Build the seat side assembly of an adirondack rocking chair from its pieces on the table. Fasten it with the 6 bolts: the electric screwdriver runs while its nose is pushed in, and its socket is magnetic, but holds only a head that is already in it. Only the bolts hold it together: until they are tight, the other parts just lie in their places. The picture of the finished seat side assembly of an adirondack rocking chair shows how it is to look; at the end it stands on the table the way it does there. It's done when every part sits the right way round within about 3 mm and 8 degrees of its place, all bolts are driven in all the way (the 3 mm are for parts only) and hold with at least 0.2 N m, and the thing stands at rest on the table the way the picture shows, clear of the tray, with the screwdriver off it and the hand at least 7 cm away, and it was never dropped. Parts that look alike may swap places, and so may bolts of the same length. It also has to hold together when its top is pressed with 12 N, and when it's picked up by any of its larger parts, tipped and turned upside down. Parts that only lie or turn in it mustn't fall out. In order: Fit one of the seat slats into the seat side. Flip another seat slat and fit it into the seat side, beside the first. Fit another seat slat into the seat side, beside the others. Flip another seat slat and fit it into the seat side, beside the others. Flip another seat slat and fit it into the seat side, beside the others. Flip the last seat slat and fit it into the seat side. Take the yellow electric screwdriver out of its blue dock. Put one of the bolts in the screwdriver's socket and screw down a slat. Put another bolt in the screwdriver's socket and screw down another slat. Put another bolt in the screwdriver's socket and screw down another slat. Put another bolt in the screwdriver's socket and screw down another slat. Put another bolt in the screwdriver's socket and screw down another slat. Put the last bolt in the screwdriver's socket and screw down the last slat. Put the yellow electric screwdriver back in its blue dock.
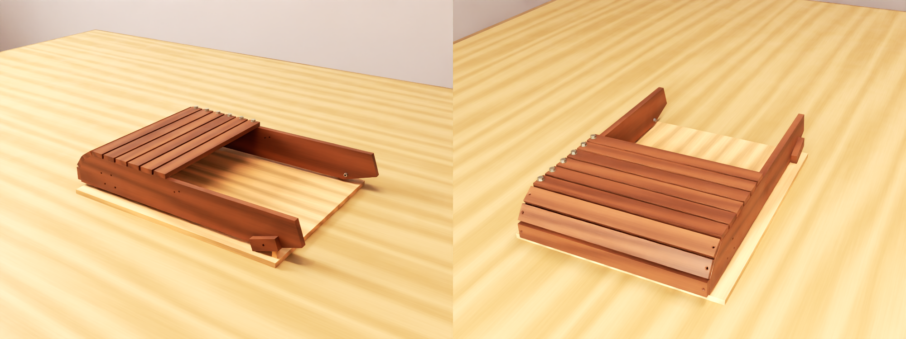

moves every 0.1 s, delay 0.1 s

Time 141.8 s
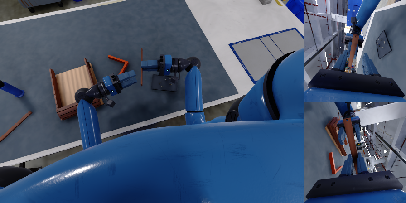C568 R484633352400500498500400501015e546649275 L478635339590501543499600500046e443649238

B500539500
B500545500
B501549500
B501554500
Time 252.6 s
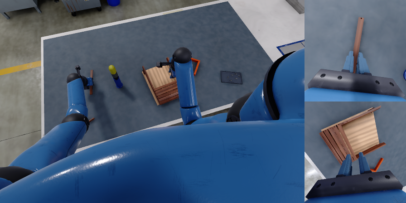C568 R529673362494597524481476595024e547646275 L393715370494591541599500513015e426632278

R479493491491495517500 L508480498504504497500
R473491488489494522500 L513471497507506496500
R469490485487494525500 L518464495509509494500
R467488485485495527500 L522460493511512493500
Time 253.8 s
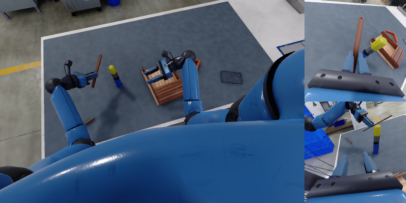C568 R492659346410534473475510596046e549645282 L420670361548558566587480455015e433643254

R474490491490501518500 L537472484518524485500
R478494493494501512500 L538477482517524483500
R482497495497501506500 L538482481516522481500
R487498496 L538491481514519479500
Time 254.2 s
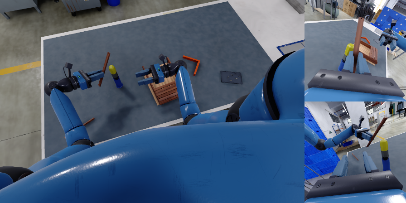C568 R481654342404503471472518595046e547645280 L436658354579528555561480423015e432643254

R492500497500500501500 L537498481513516478500
R497500498 L536505481511512477500
L535511482509508478500
L532515485507503480500
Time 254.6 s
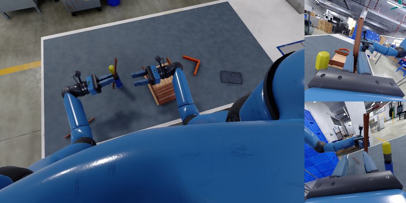C568 R477654341404501472472518594046e547645279 L453656345593489536533482407015e434643256

L530515488505500483500
L525512492503498488500
L519509496502498493500
L513505499
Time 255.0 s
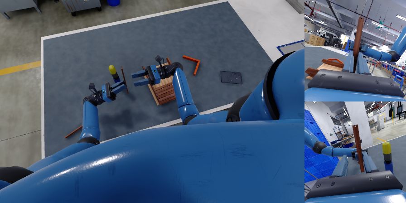C568 R477654341404501472472518594046e547645279 L466662340587463532527482405015e438643256

L508501501
hold
L501500500
hold
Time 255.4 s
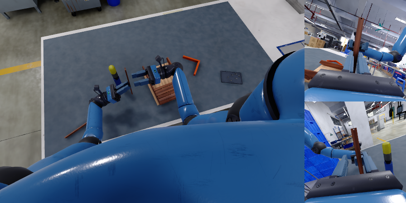C568 R477654341404501472472518594046e547645279 L470664340586460532528483405015e439643257

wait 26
R499500500500500500486
R498500501
R495500501
R491500502499500500500
R488500502499500501500
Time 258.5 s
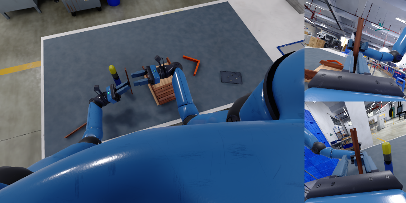C568 R476654341404501472472518594046e547645280 L470664340586460532528483405015e439643257

R488499501
R490499500
R493500499
R496500499
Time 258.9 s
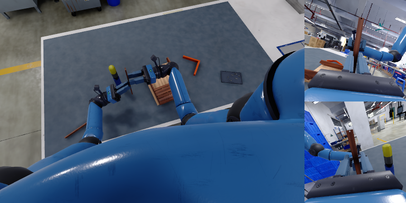C568 R471654342404499472472518594032e545645281 L470664340586460532528483405015e439643257

hold
hold
R500500500500500500476
hold
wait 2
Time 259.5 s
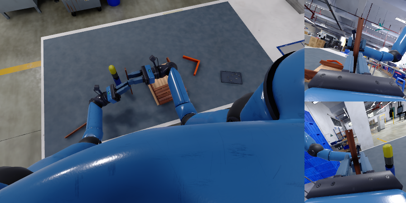C568 R469654342404500472472518594032e545645281 L470664340586460532528483405015e439643257

hold
R500499500
hold
L500500500
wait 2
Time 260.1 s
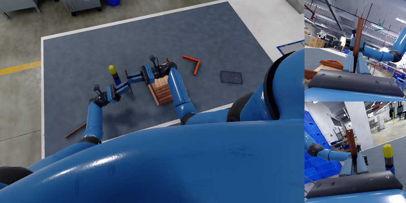C568 R469654342404500472472518594015e545645281 L470664340586460532528483405015e439643257

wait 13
L500500500500500500515
hold
hold
hold
hold
hold
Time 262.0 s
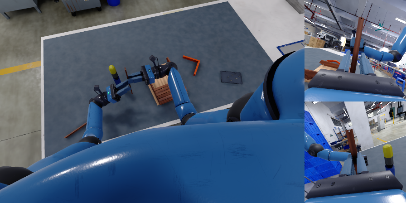C568 R469654342404500472472518594015e545645281 L470664340586460532528483405030e439643257

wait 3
R501500500 L499500499
R503500501501500500500 L496500498
R506499502503500499500 L491499497
R512499504506499497500 L486498496
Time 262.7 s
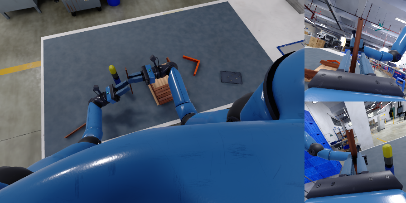C568 R470654342404500472472517594015e545645281 L469664340586460532528483405030e438643257

R518502507511498493500 L481497494
R523506511515497488500 L480495494
R528513514518496481500 L485491496
R531521516519496474500 L492488498
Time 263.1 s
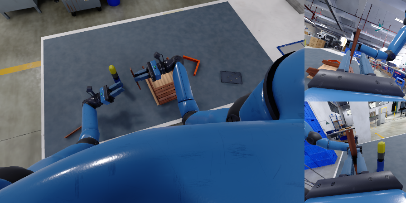C568 R479656346406519470470503595015e546644284 L461662338586460533528483406030e437643256

R533527517517496469500 L497487499
R535531517514496467500 L499488500
R536533517511496465500 L500492500
R537536517509497463500 L500495499
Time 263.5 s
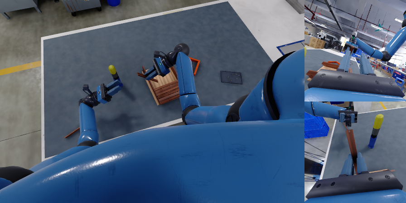C568 R492667353424560474465495593015e546643289 L459657337586461532528483405030e437644253

R537536517506497463500
R537536516503496464500
R535536514499496465500
R531535512496496468500
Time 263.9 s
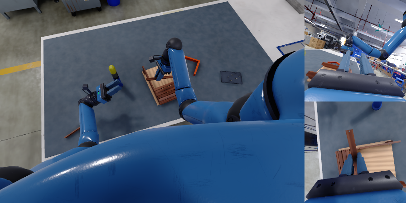C568 R511684361474594477460511591015e543641296 L459656337586460532528483406030e438644252

R525531509494496474500
R519526506493496480500
R512518503494497486500
R507510501496499492500 L500499500
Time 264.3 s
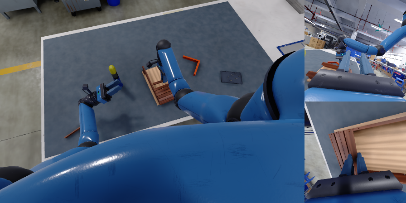C568 R521697365511594467463534586015e538635306 L459656337586460532528483406030e438644252

R503504499
R500501499
hold
hold
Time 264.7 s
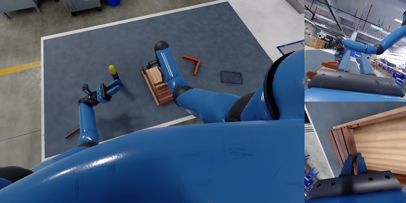C568 R523699365515593465464538585015e536633309 L459656337586460532528483405030e438644252

hold
hold
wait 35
R500500500499500499500
R499501499498499499500
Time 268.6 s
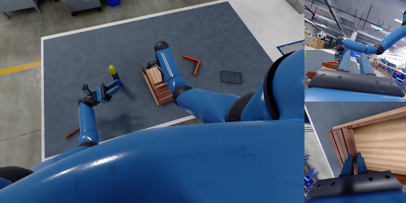C568 R522699365515593465464538585015e536633309 L459656337586460532528483405030e437644252

R497503499497499499500 L500500500
R497505498495500498500
R497505498495500498500
R497505498495499498500
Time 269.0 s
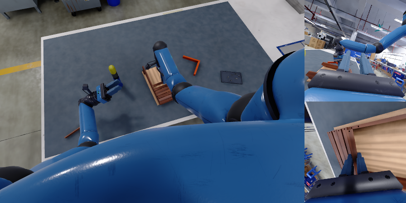C568 R522700364517590460464543583015e534631312 L459656337586460532528483405030e437644252

R497504499496499498500
R498503499498500499500
R499503499
R500502500
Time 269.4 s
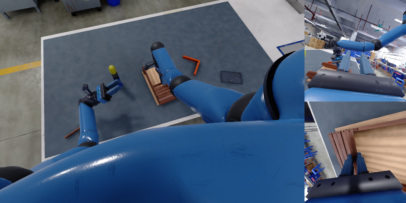C568 R520702363520587455465549580015e532627317 L459656337586460532528483405030e438644252

R500501500
hold
R500500500500500500515
R500500500500500500509
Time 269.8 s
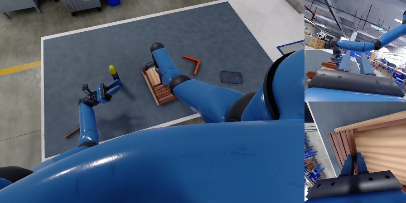C568 R520703364520587455465549580015e532626317 L459656337586460532528483405030e437644252

hold
hold
hold
hold
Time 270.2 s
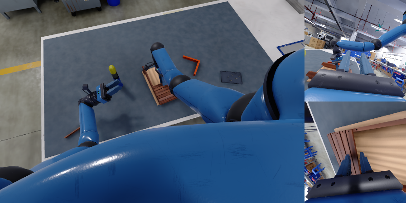C568 R520703363520587455465549580024e532626317 L459656337586460532528483405030e437644252

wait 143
L499500499501500501516
R500497501 L497503497503498504500
R499493503 L494506495507497508500
R499488506503501501500 L488511491513495515500
